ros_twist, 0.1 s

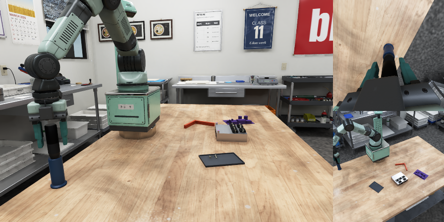R -80 -523 145, 0 0 -100, -86 -51 0, 56. Camera 391 -1065 372, -21 95 -22, 98 21 -2

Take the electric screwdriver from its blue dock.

twist: {linear: {x: -0.003, y: 0.001, z: -0.031}, angular: {x: 0.00, y: 0.00, z: 0.00}}
gripper: {position: 0.056}
